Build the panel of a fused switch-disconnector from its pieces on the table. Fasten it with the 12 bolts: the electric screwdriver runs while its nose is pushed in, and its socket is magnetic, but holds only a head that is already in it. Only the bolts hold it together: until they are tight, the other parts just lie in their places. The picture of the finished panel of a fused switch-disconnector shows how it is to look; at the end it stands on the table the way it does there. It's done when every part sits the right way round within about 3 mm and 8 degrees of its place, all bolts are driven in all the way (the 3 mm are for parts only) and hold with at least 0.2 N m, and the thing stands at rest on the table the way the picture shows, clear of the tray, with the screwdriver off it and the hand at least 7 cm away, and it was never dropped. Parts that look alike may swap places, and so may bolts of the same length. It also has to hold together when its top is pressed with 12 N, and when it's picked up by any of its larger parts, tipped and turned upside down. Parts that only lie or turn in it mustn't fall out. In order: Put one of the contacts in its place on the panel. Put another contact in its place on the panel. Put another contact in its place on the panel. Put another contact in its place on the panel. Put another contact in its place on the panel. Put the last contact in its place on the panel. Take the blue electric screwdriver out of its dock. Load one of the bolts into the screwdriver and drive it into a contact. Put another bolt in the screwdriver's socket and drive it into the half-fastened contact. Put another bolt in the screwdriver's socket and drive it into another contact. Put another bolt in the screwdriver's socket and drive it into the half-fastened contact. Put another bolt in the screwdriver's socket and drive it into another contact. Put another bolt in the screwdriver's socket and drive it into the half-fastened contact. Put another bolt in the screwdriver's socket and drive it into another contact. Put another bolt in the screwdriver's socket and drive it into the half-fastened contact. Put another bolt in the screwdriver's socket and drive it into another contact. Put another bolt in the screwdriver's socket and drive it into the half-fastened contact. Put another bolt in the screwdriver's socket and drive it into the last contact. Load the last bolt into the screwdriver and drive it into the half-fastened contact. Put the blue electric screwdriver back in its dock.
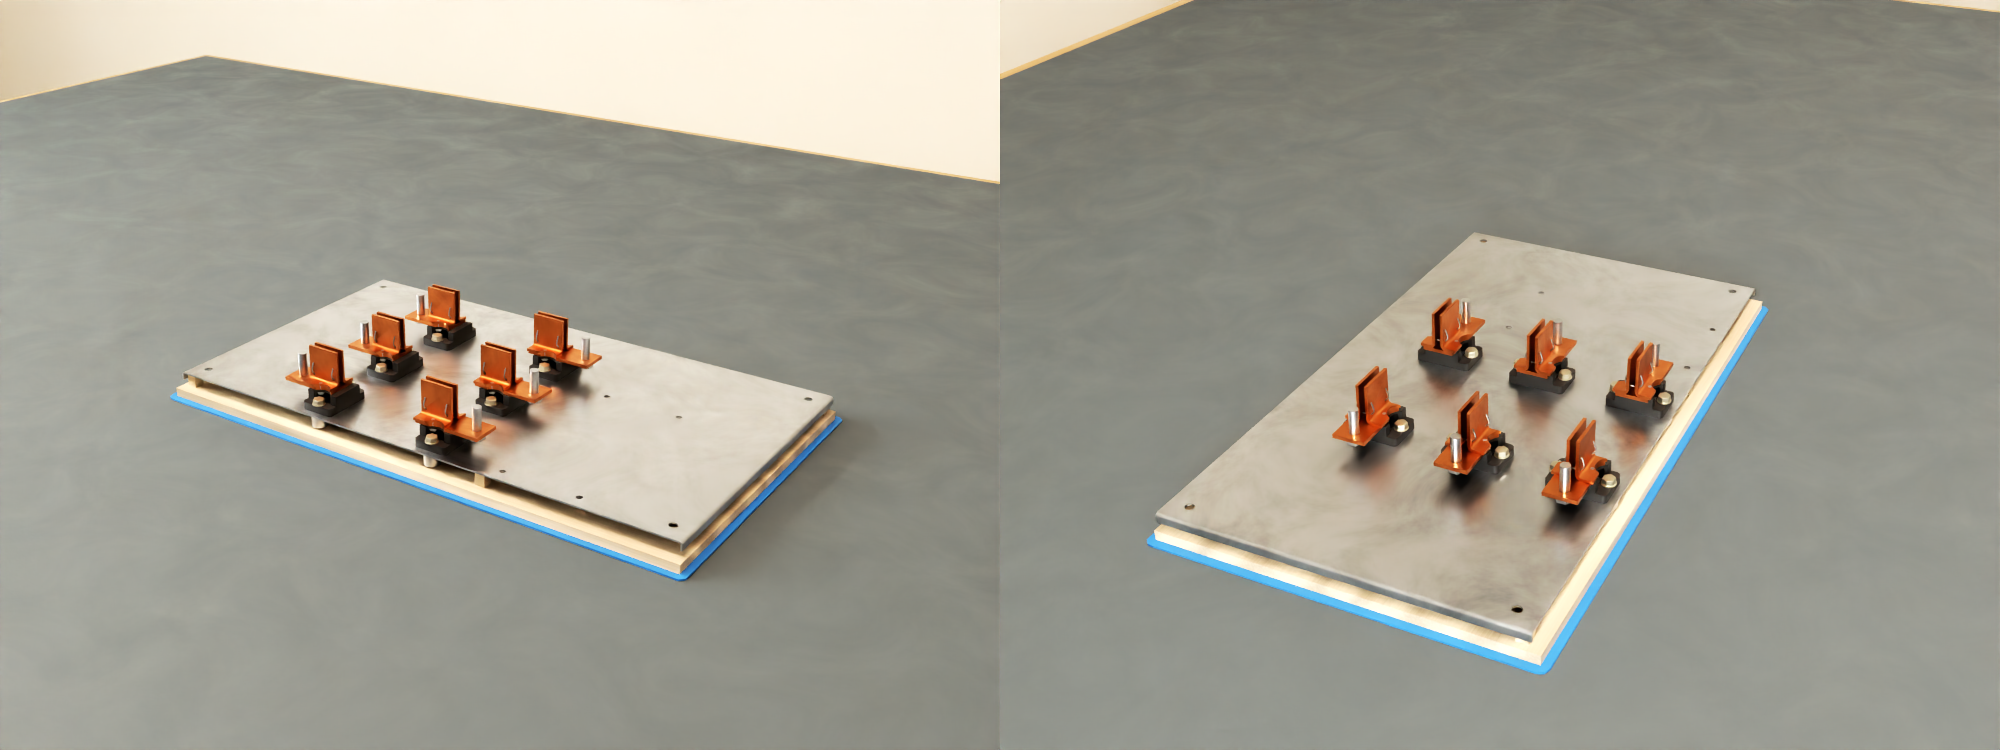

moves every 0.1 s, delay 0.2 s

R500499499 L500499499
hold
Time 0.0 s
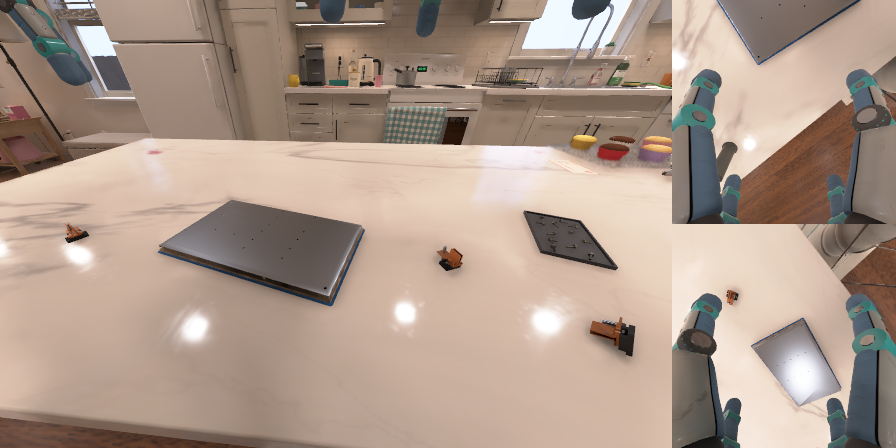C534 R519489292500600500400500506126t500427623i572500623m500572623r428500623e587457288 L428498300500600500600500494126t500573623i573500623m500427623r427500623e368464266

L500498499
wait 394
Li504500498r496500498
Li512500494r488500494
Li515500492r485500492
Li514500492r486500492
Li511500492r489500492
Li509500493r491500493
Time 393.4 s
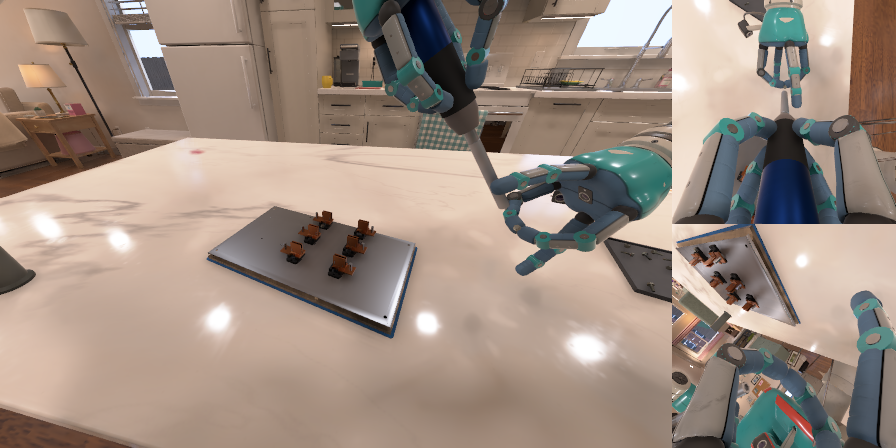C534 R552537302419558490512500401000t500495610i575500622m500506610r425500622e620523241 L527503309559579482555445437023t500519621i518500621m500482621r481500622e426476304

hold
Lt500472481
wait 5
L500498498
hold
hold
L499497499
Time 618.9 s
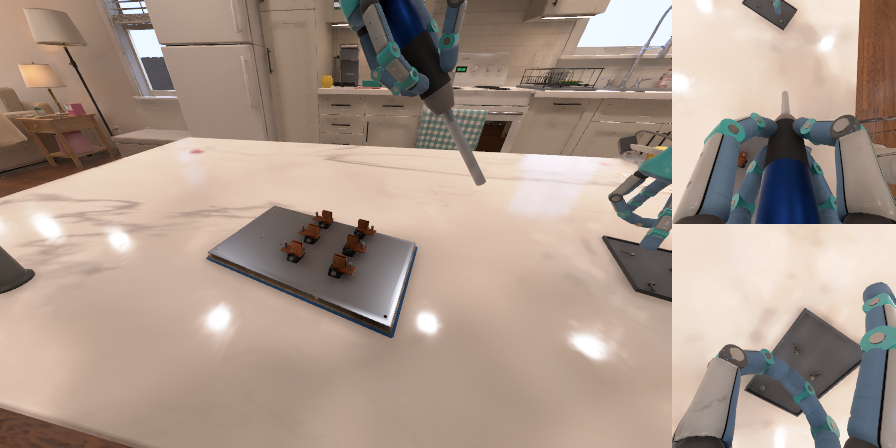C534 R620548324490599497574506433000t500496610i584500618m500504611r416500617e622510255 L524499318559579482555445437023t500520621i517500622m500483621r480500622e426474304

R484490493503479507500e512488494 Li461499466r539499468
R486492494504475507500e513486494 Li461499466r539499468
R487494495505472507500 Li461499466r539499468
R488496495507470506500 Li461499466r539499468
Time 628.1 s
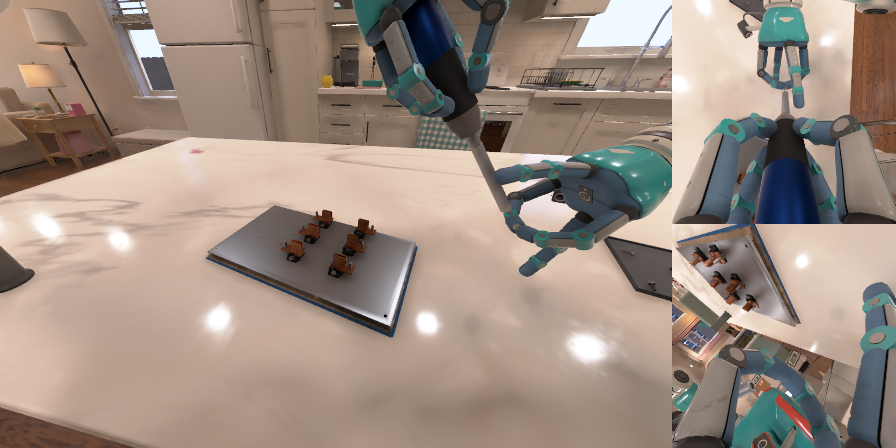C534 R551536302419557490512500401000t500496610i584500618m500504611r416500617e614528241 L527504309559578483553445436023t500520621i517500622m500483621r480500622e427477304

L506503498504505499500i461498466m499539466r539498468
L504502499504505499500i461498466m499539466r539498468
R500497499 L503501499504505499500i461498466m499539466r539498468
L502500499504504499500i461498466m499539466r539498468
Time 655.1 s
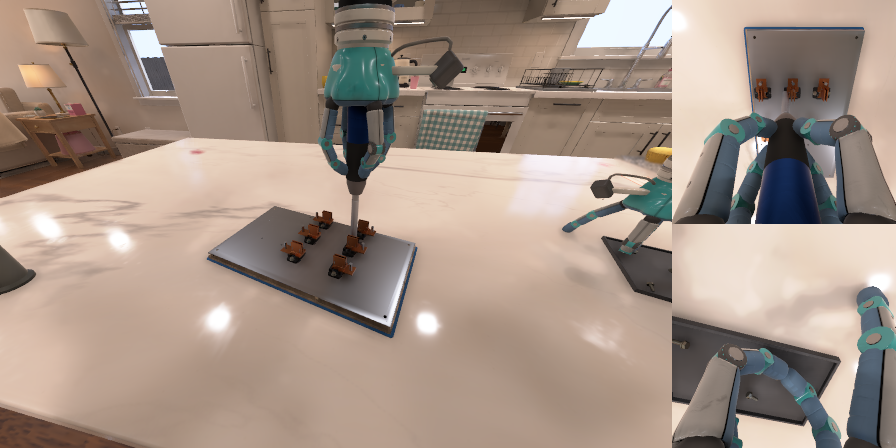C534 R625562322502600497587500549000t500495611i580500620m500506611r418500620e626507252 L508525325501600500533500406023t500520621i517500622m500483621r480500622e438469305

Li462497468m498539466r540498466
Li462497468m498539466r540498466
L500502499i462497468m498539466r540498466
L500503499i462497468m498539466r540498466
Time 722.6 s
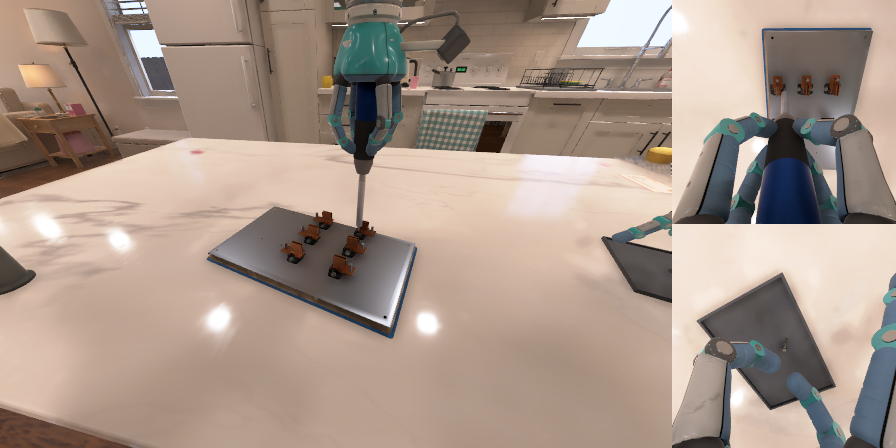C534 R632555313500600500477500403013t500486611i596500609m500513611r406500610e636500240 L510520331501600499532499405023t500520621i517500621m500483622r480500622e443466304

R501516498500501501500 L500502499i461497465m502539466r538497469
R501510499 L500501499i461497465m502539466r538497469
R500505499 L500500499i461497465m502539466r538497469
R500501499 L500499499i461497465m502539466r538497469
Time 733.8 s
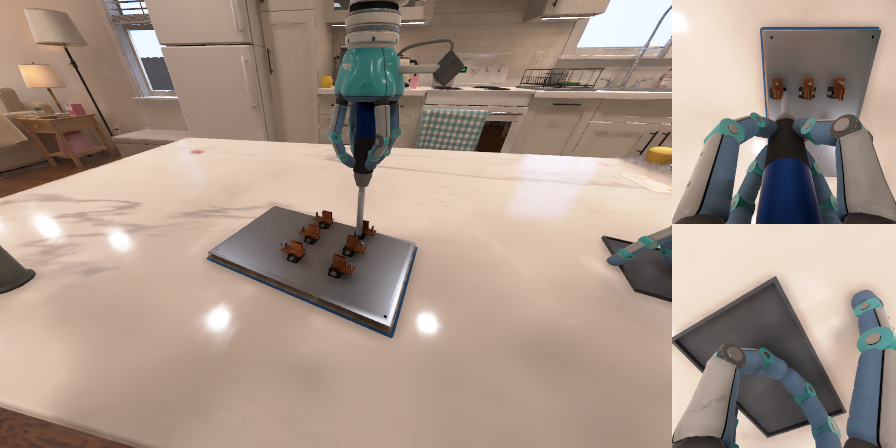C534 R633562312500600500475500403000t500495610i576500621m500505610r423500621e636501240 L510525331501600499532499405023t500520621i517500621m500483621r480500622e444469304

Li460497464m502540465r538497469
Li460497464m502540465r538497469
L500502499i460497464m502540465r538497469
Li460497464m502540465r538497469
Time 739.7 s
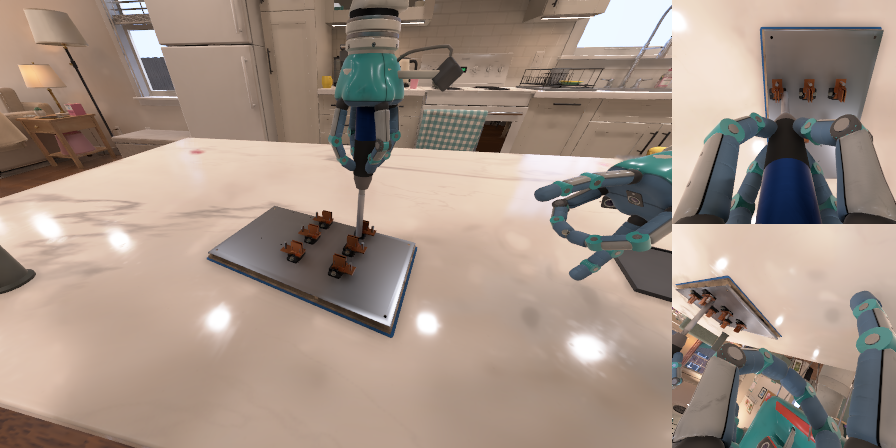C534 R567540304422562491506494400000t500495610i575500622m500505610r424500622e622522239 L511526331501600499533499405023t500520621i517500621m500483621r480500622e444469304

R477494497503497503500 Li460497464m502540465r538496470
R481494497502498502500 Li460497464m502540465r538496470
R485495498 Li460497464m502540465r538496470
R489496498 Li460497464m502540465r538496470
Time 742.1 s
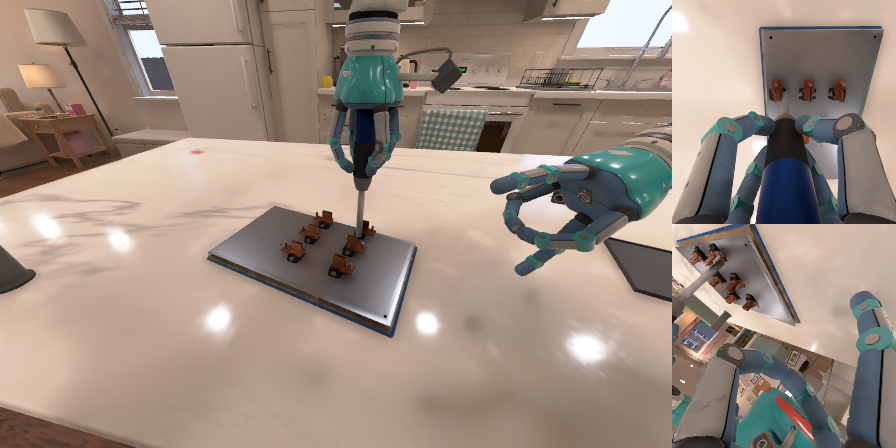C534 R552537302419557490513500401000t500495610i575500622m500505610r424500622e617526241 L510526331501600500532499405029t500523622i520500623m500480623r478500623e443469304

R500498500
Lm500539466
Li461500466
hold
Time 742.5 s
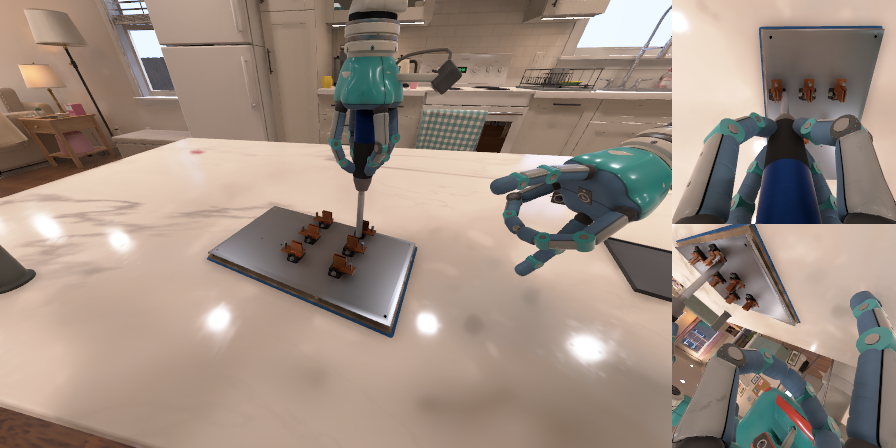C534 R552537302419557490513500401000t500495610i575500622m500505610r424500622e617526241 L510526331501600500532500405023t500520621i517500622m500483622r481500622e443469304

L500503499
L500501499
L500498499
L500491498500499500500
L501482497499498499500
L503473496498496495500
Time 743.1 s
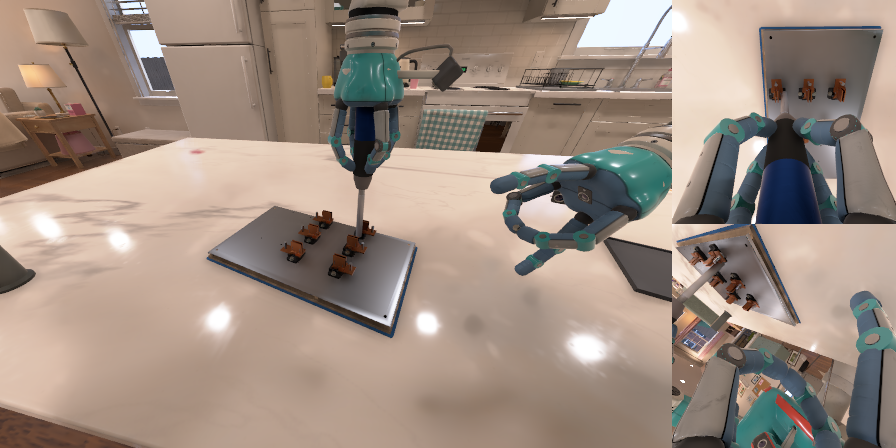C534 R552537302419557490513500401000t500495610i575500622m500505610r424500622e617526241 L510525330501600500533500406023t500520621i518500622m500483622r481500622e443469304

L505468493497494491500
L509467490494490487500
Rt500503498 L513468486491485482500
L516470483488482478500
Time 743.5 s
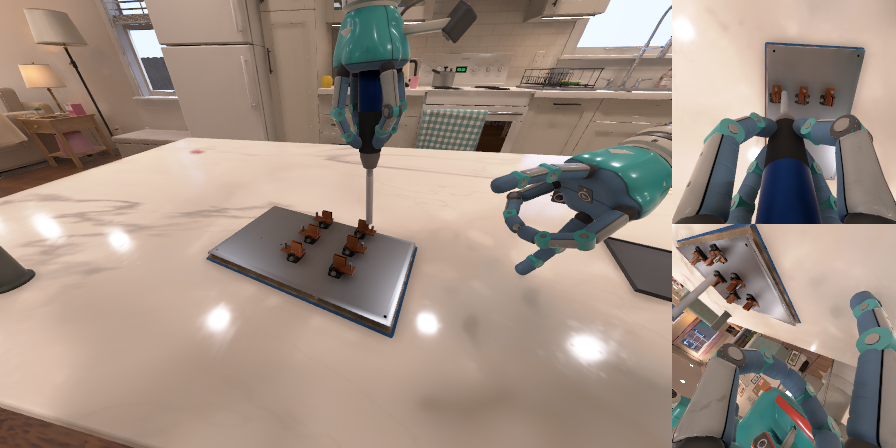C534 R552536302419557490513500401000t500495610i575500622m500505610r424500622e617525241 L514512327516598494543487411023t500520621i517500622m500483622r481500622e439465304

L516473481486481476500
L516478480487483479500
L515484480488486483500
L513491479491491488500
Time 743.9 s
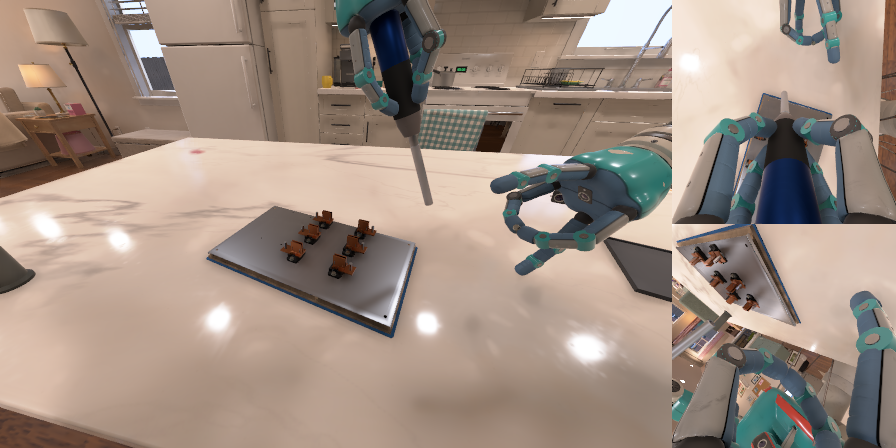C534 R551537302419557490513500401000t500495610i575500622m500505610r424500622e617526241 L522502319549586485555456429023t500520621i517500622m500483622r481500622e429470305

L510497480495495492500
L507501483498498496500
L505502486499499499500
L503502490
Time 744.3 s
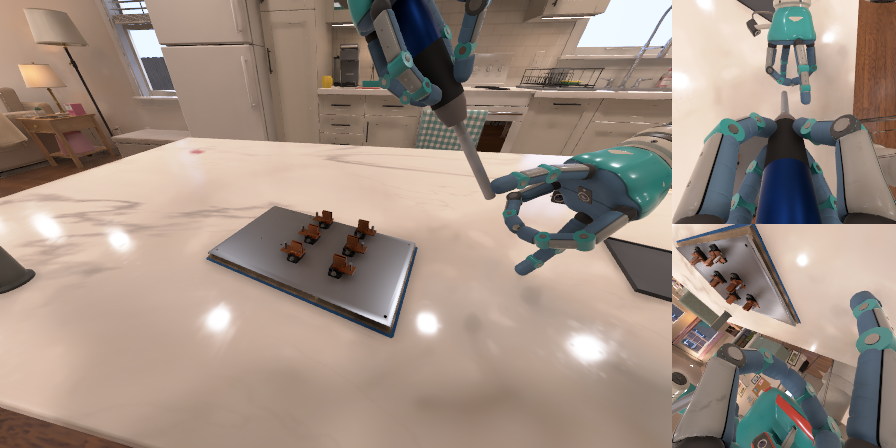C534 R552537302419557490513500401000t500495610i575500622m500505610r424500622e617526241 L526502312559579483555445437023t500520621i517500622m500483622r481500622e426475304

L501500494
L500499497
L500498497
hold
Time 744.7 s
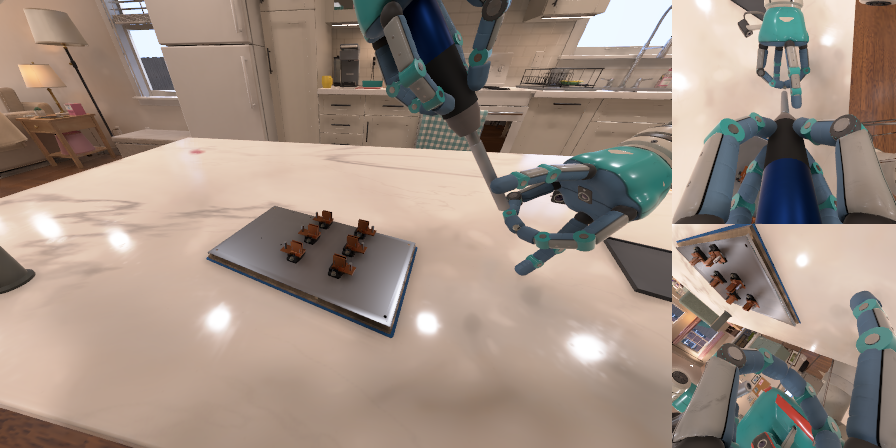C534 R551537302419557490513500401000t500495610i575500622m500505610r424500622e617526241 L527503309559579483555445438023t500520621i517500622m500483622r481500622e426475304

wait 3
Li461499466
Li461499466
Li461499466r540499467
Li461499466r540499467
Li461499466r540499467
Li461499466r540499467
Li461499466r540499467
Li461499466r540499467
Li461499466r540499467
Li461499466r540499467
Li461499466r540499467
Li461499466r540499467
Li461499466r540499467
Li461499466r540499467
Li461499466r540499466
Li461499466r540499466
Li461499466r540499467
Li461499466r540499467
Li461499466r540499467
Li461499466r540499466
Li461499466r540499466
Li461499466r540499466
Li461499466r540499467
Li461499466r540499467
Li461499466r540499466
Li461499466r540499466
Li461499466r540499466
Li461499466r540499466
Li461499466r540499466
L500498499i461499466r540499466
L503501499498497500500i461499466r540499466
L506505499495493501500i461499466r540499466
L507506498494492502500i461499466r540499466
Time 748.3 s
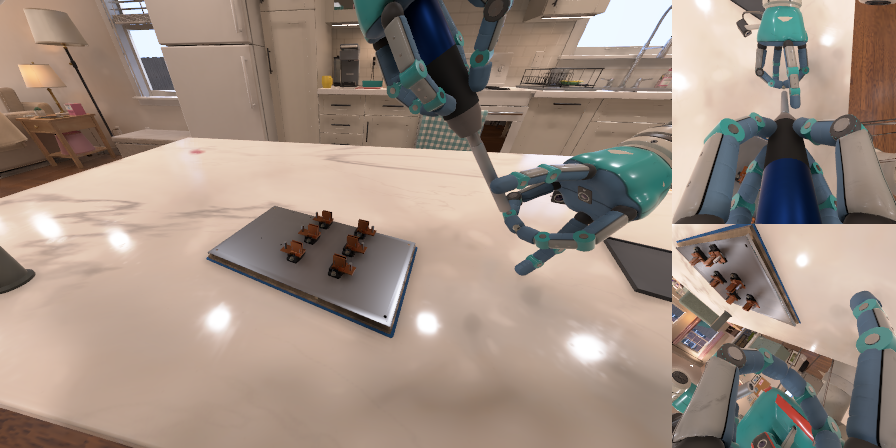C534 R551537302419557490513500401000t500495610i575500622m500505610r424500622e617526241 L527503309559579483556444439023t500520621i517500622m500483622r481500622e427476304

L506504498494492502500i461499466r540499466
L504502498494492502500i461499466r540499466
L503502499494491502500i461499466r540499466
L502501499494491502500i461499466r540499466
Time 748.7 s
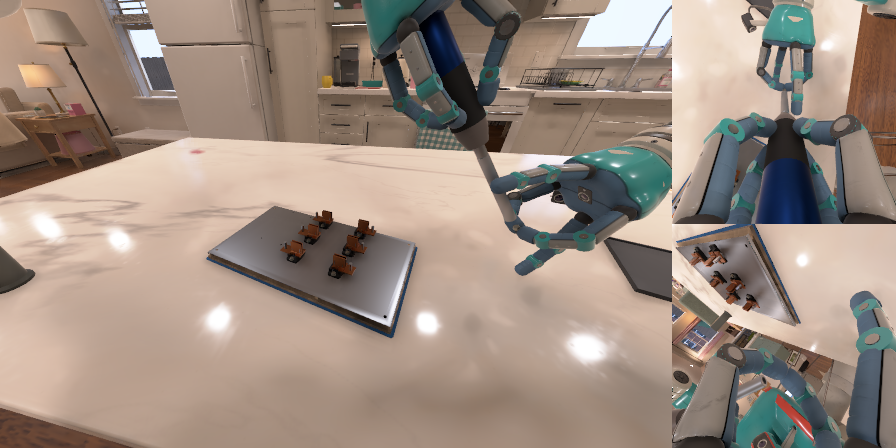C534 R552537302419557490513500401000t500495610i575500622m500505610r424500622e617526241 L530506308559579482564442450023t500520621i517500622m500483622r481500622e429477304

L502499499494492501500i461499466r540499466
L501498499497495501500i461499466r540499466
L501499498499498500500i461499466r540499466
L501499498i461499466r540499466
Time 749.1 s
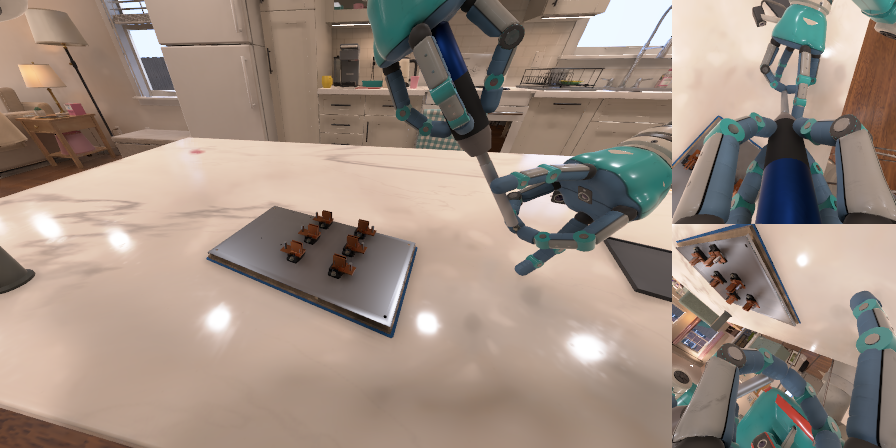C534 R552537302419557490513500401000t500495610i575500622m500505610r424500622e617526241 L531507308559579482571439464023t500520621i517500622m500483622r481500622e430477304

Li461499466r540499466
L500498499i461499466r540498466
L500498498i461499466r540498466
Li461498466r540498466
L500498497i461498466r540498466
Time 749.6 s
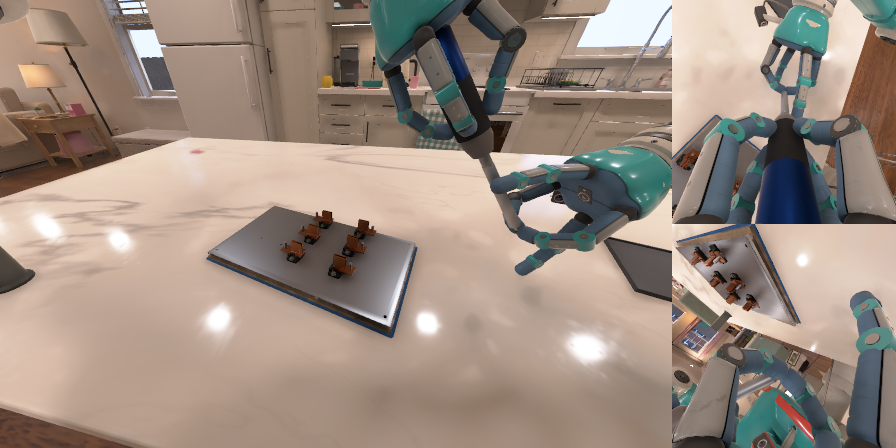C534 R552537302419557490513500401000t500495610i575500622m500505610r424500622e617526241 L531508308559579483571439464023t500520621i517500622m500483622r481500622e430477304

Li461498466r540498466
L500498498i461498466r540498466
Li461498466r540498466
L501498499i461498466r540498466
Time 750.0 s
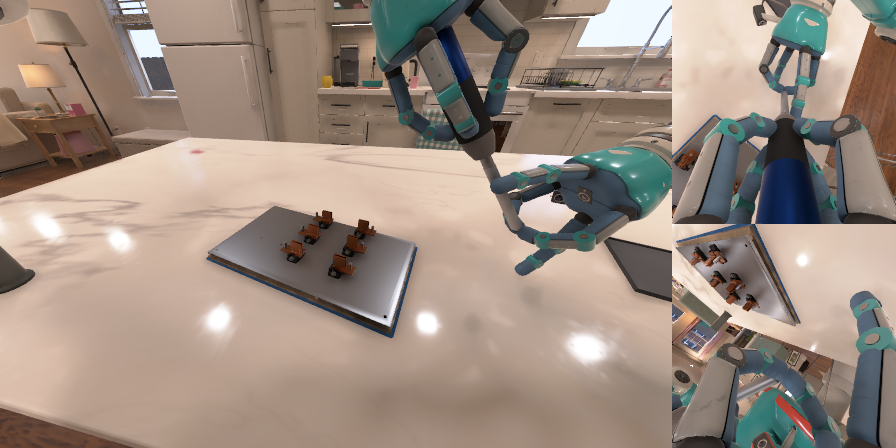C534 R552537302419557490513500401000t500495610i575500622m500505610r424500622e617526241 L531508307559579483571439464023t500520621i517500622m500483622r481500622e430477304

L501498499502503500500i461498466r540498466
L500498499503505499500i461498466r540498466
L500498499499499500500i461498466r540498466
L500498500494492502500i461498466r540498466
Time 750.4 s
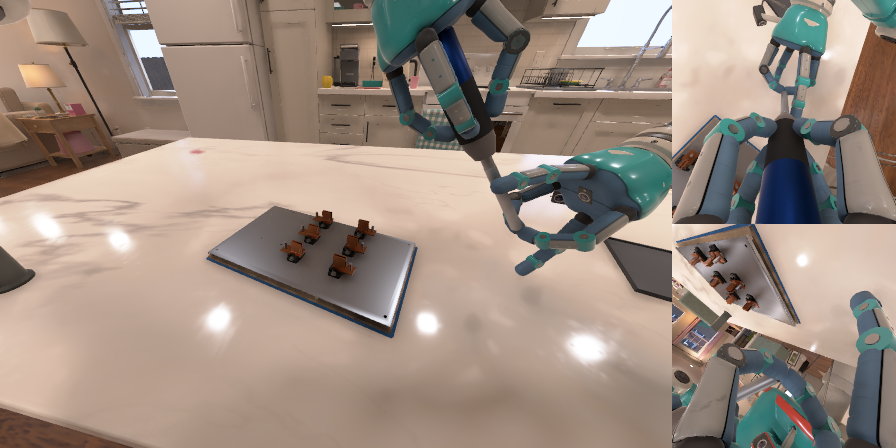C534 R552537302419557490513500401000t500495610i575500622m500505610r424500622e617526241 L532508308559579483569440460023t500520621i518500622m500483622r481500622e430477304

L501498500498497501500i461498466r540498466
L501499499506508498500i461498466r540498466
L500499499510514497500i461498466r540498466
L500499499511515497500i461498466r540498466
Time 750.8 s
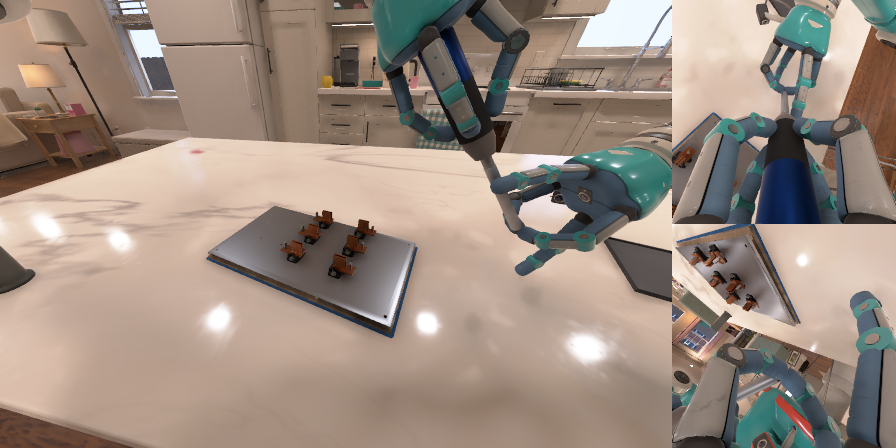C534 R552537302419557490512500401000t500495610i575500622m500505610r424500622e617526241 L532508308558579483571440464023t500520621i517500622m500483622r481500622e430478304

L500498500511515497500i461498466r540498466
L500498500511514497500i461498466r540498466
L500498499507509498500i461498466r540498466
Li461498466r540498466
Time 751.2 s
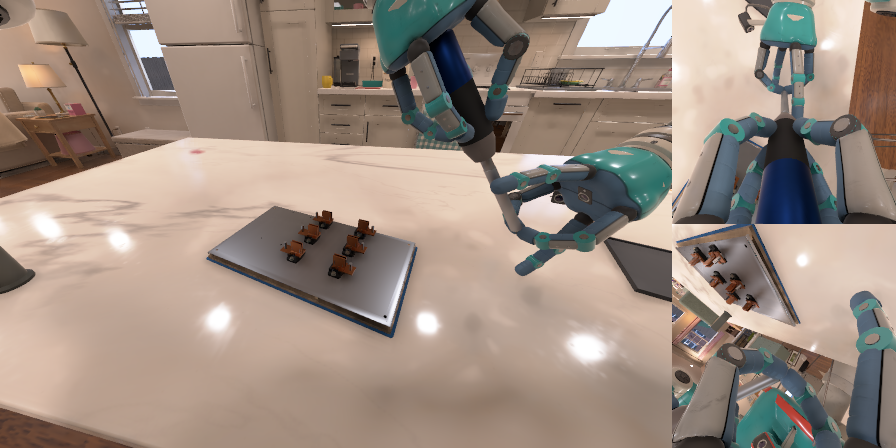C534 R552537302419557490512500401000t500494610i575500622m500506610r424500622e617526241 L532509308558579482558444440023t500520621i517500622m500483622r481500622e431478304

Li461498466r540498466
Li461498466r540498466
Li461498466r540498466
Li461498466r540498466
Li461498466r540498466
Li461498466r540498466
Li461498466r540498466
Li461498466r540498466
Li461498466r540498466
Li461498466r540498466
Rt500502499m500497497 Li461498466r540498466
Rt500499500m500501500 Li461498466r540498466
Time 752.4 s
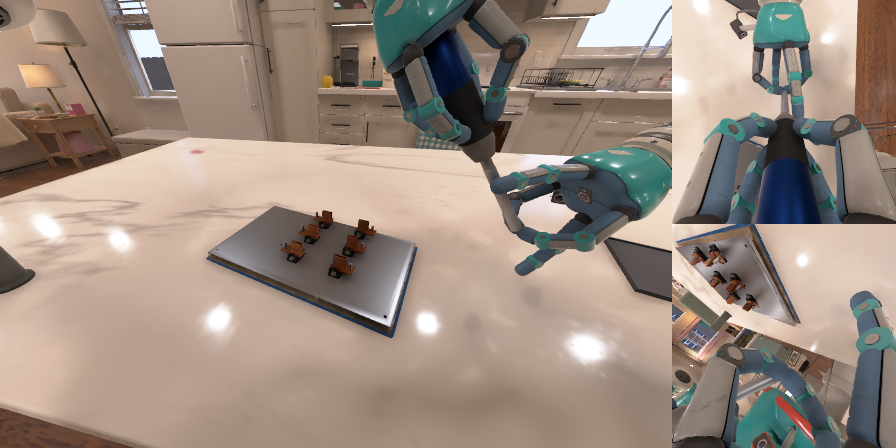C534 R552537302419557490512500401000t500494610i575500622m500506610r424500622e617526241 L532509308558579482554446435023t500520621i517500622m500483622r481500622e431478304

Rt500498500m500502500 Li461498466r540498466
Rt500497500m500503500 Li461498466r540498466
Rt500496500m500504500 Li461498466r540498466
Rt500494500i507500497m500505500r493500497 Li461498466r540498466
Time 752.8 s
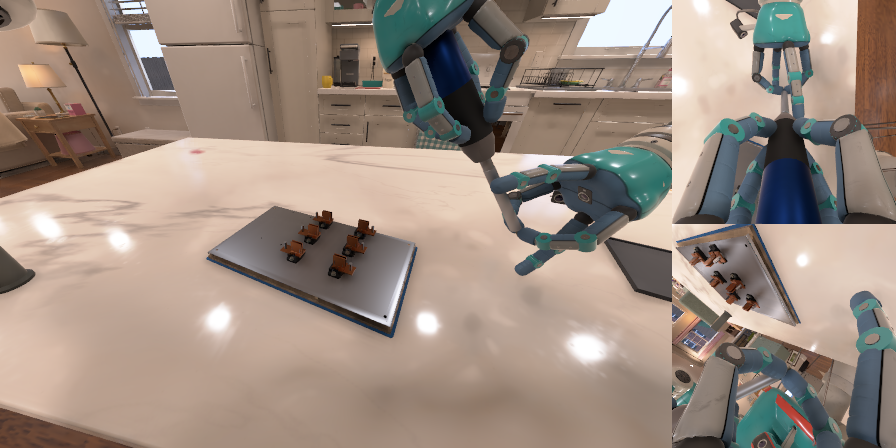C534 R552537302419557490513500401002t500493610i575500622m500508611r424500622e617526241 L532509308558579482554446435023t500520621i517500622m500483622r481500622e431478304

Rt500494501i512500494r488500493 Li461498466r540498466
Ri512500493m500503501r488500493 Li461498466r540498466
Rt500499501i511500493r491500494 Li461498466r540498466
Ri510500492r492500494 Li461498466r540498466
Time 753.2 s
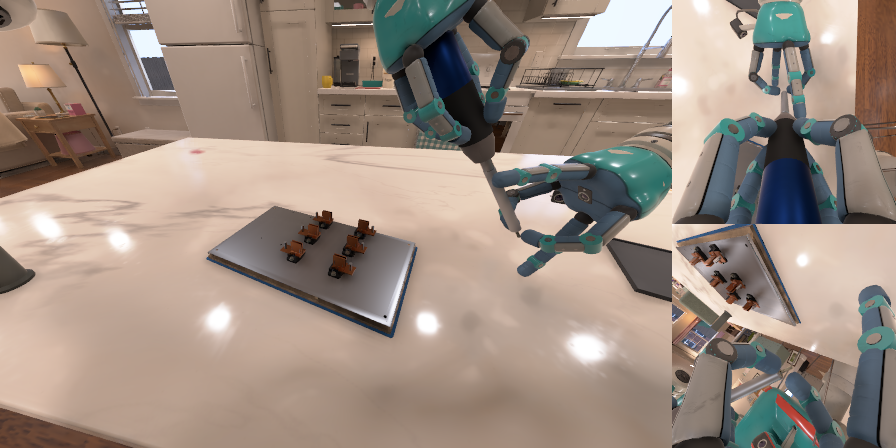C534 R551536302419557490513500401012t500486611i585500617m500512611r414500617e617526241 L532509308558579482554446435023t500520621i517500622m500483622r481500622e431478304

Ri508500494m500501500 Li461498466r540498466
Li461498466r540498466
R502497499r497500497 Li461498466r540498466
R506495498i501500499r497500497 L499497500i461498466r540498466
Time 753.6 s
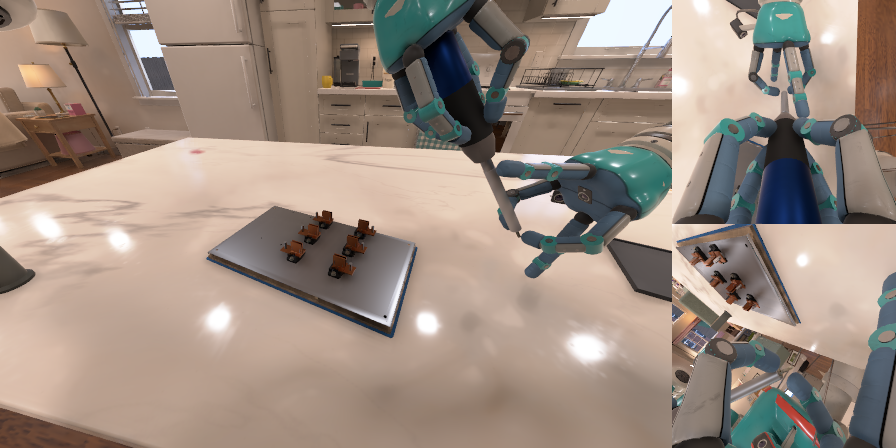C534 R551537302419557490513500401013t500486612i595500609m500513611r408500613e617526241 L532509308558579482554446435023t500520621i517500622m500483622r481500622e431478304

R512490497500500499500r497500497 L498494500i461498466r540498466
R518486496500500498500r495500496 L495491501i461498466r540498466
R522485494501500494500 L492488505i461498466r540498466
R524487492502500488500i502500498 L488486512501501501500i461498466m501539466r540498466
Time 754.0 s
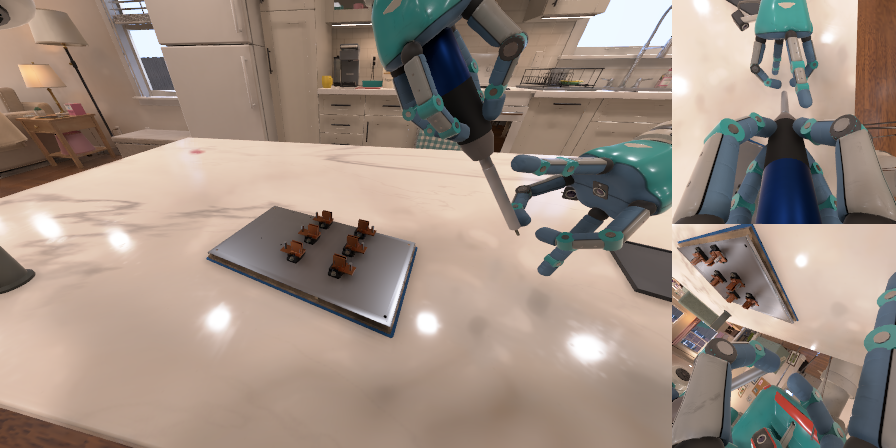C534 R556533301420558490512500401014t500486612i595500610m500514611r408500613e620523240 L531507308558579482554446435023t500520621i517500622m500483622r481500622e430478304

R524490489503500479500 L485487521504503504500i461498466m501539466r540498466
R523494486504500472500 L483492529507507510500i461498466m501539466r540498466
R522497485504500468500 L483499531510512516500i461498466m501539466r540498466
R522499485504500466500e520461508 L483506530513515520500i461498466m501539466r540498466
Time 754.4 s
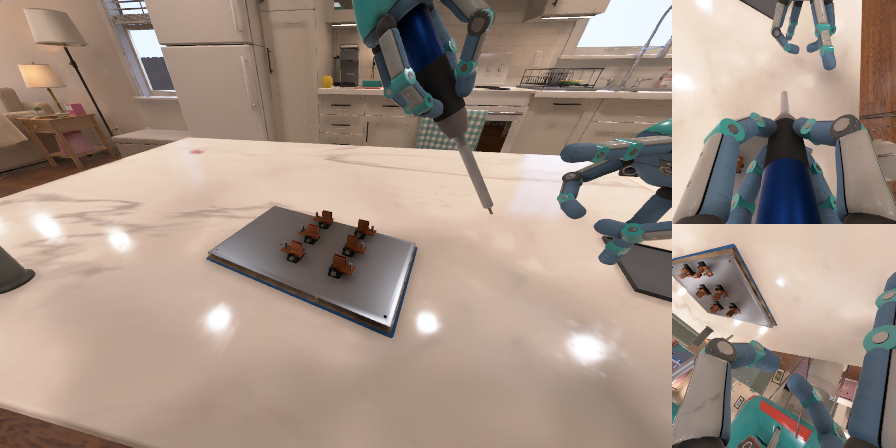C534 R568531296444583494512501401014t500486612i595500610m500514611r404500609e629514239 L524504319549586484553456428023t500520621i517500622m500483622r481500622e430472305

R521499486504500466500e520454511 L483510529514518523500i461498466m501539466r540498466
R519498486504500469500e516452512 L484512528513519525500i461498466m501539466r540498466
R516498489503500476500e509464511 L487514524511517522500i461498466m501539466r540498466
R511499492502500483500e504478509 L490516517508513517500i461498466m501539466r540498466
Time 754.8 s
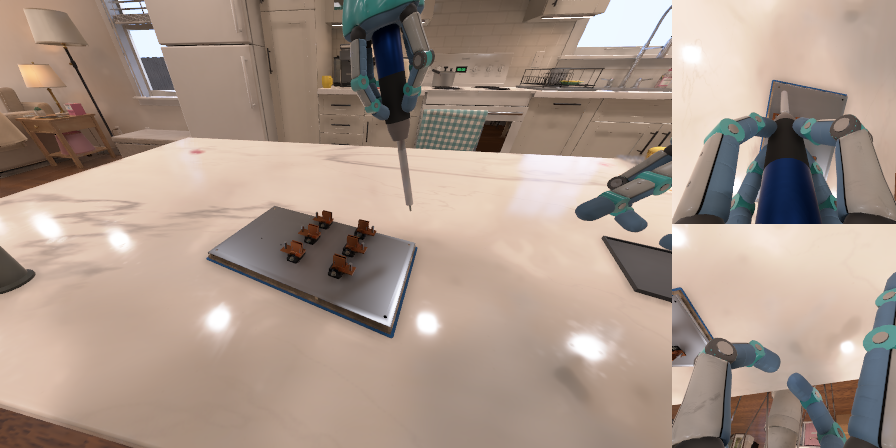C534 R577531291484599498512500401014t500486612i595500610m500514611r404500609e637496243 L517509331519598492543485411023t500520621i517500622m500483622r481500622e442464304

R505499495501500491500 L493516510504507511500i461498466m501539466r540498466
R502498498 L497513505502503505500i461498466m501539466r540498466
L499508500i461498466m501539466r540498466
L500504498i461498466m501539466r540498466
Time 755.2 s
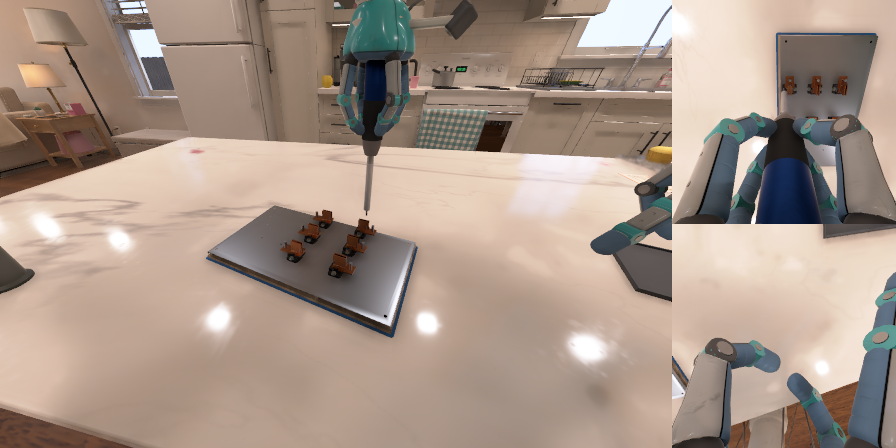C534 R581531289500600500512500401014t500486612i595500610m500514611r404500609e638490246 L513516337500600498533498405023t500520621i517500622m500483622r481500622e450464302

L500500499i461498466m501539466r540497466
L500499499i461498466m501539466r540497466
Li461498466m501539466r540497466
L500498499i461498466m501539466r539497466
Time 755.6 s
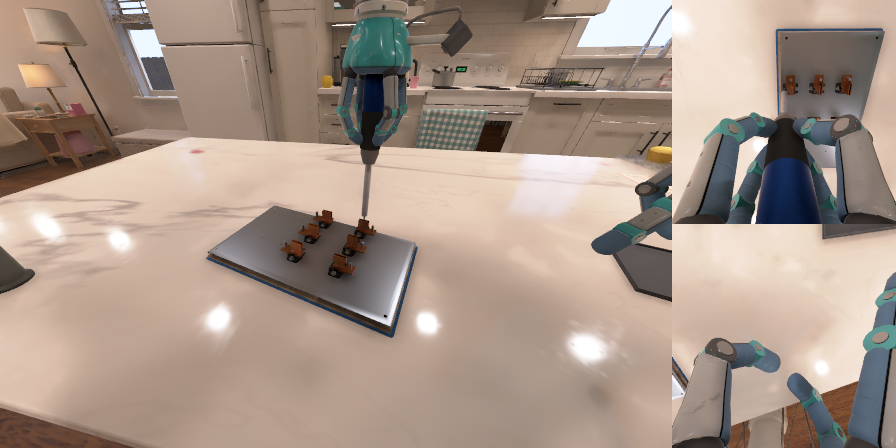C534 R581532289500600500512500401014t500486612i595500610m500514611r404500609e638490246 L513518336500600498532498405023t500520621i517500622m500483622r481500622e450465302

Li461497466m501539466r539497466
Li461497466m501539466r540497466
Li461497466m501539466r540497467
Li461497466m501539466r539497467
Li461497466m501539466r540497467
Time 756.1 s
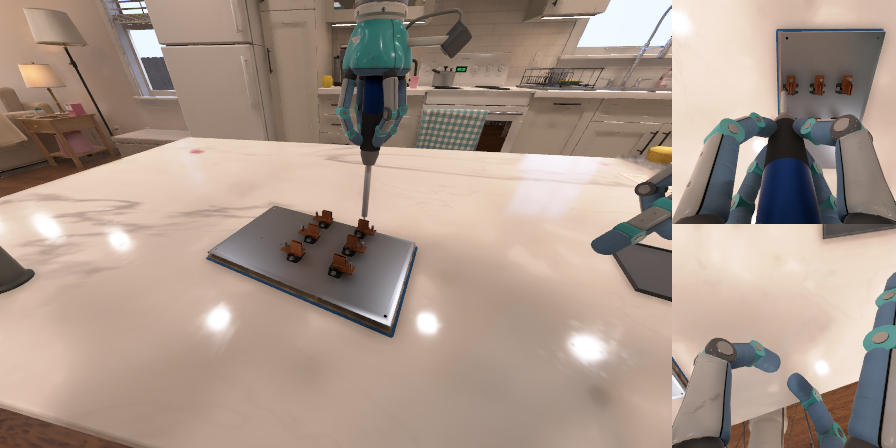C534 R580532289500600500512500401014t500486612i595500610m500514611r404500609e638490246 L513518336500600498533498405023t500520621i517500622m500483622r481500622e450465302

Li461497466m501539466r540497467
Li461497466m501539466r540497467
Li461497466m501539466r539497467
Li461497466m501539466r539497467
Li461497466m501539466r539497467
Li461497466m501539466r540497467
Li461497466m501539466r540497467
Li461497466m501539466r539497467
Li461497466m501539466r539497467
Li461497466m501539466r539497467
Li461497466m501539466r539497467
Li461497466m501539466r539497467
Li461497466m501539466r539497467
Li461497466m501539466r539497467
Li461497466m501539466r539497467
Li461497466m501539466r539497467
Li461497466m501539466r539497467
Li461497466m501539466r539497467
Li461497466m501539466r539497467
Li461497466m501539466r539497467
Li461497466m501539466r539497467
Li461497466m501539466r539497467
Li461497466m501539466r539497467
Li461497466m501539466r539497467
Li461497466m501539466r539497467
Li461497466m501539466r539497467
Li461497466m501539466r539497467
Li461497466m501539466r539497467
Li461497466m501539466r539497467
L499500499i461497466m501539466r539497467
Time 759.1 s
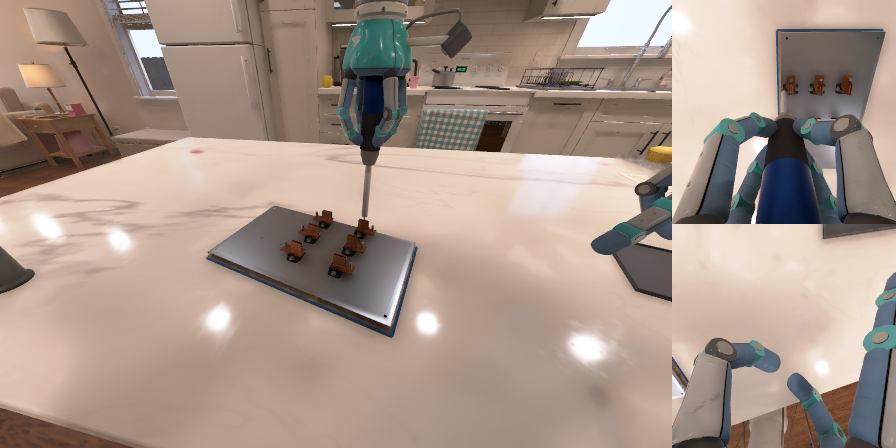C534 R580532289500600500512500401014t500486612i595500610m500514611r404500609e638490246 L513518336500600498533498405023t500520621i517500622m500483622r481500622e450465302

L499503499i461497466m501539466r539497467
L499504499i461497466m501539466r539497467
L499503499i461497466m501539466r539497467
L500502499i461497466m501539466r539497467
L500501499i461497466m501539466r539497467
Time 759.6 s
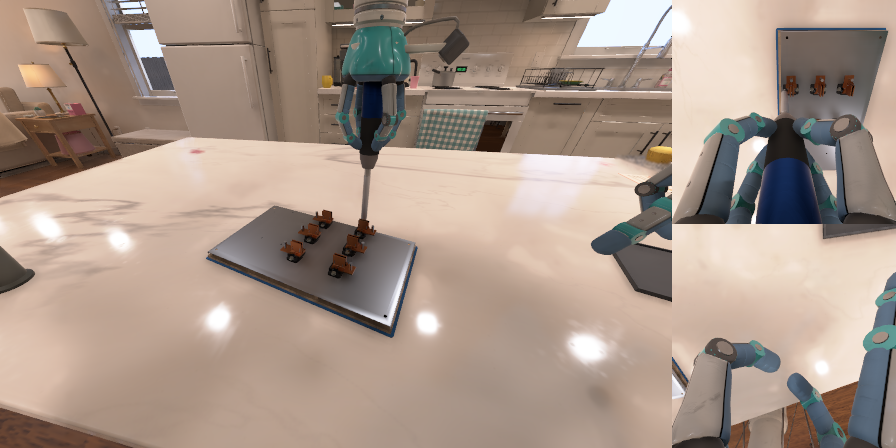C534 R580532289500600500512500401014t500486612i595500610m500514611r404500609e638490246 L513520337501600498533498405023t500520621i517500622m500483622r481500622e449466303

L500501499i461497466m501539466r539497467
Li461497466m501539466r539497467
L500499499i461497466m501539466r539497467
Li461497466m501539466r539497467
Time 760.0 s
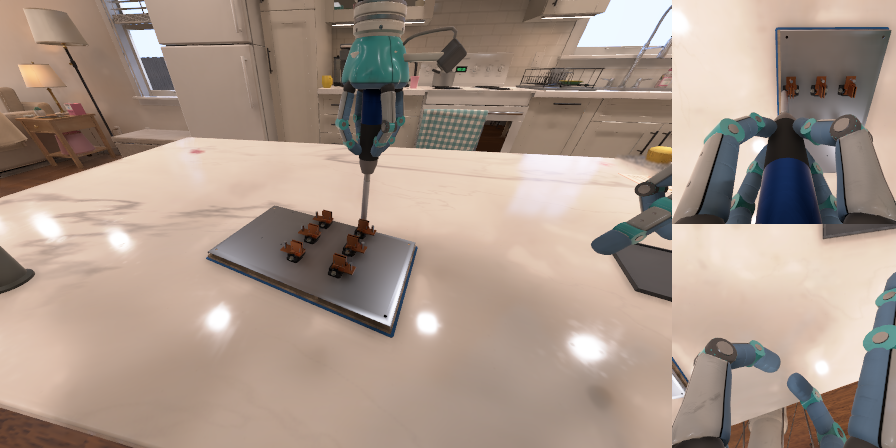C534 R580532289500600500512500401014t500486612i595500610m500514611r404500609e638490246 L513522336500600498533498405023t500520621i517500622m500483622r481500622e449467303

L500498499i461497466m501539466r539497467
L500498499i461497466m501539466r539497467
Li461497466m501539466r539497467
L499498499i461497466m501539466r539497467
